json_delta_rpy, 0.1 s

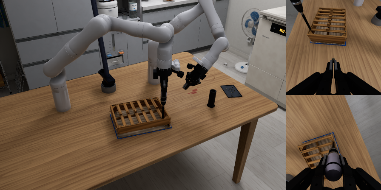R 527 106 244, 0 1 -100, 87 -50 0, 31. L 421 337 153, -8 -68 -72, -99 12 0, 2. Camera 1466 -515 955, -74 39 -55, 48 88 -1

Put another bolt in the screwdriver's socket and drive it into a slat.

{"right": {"position": {"x": -1.6, "y": 2.0, "z": 9.7}, "grip": 0.25}, "left": {"grip": 0.00}}
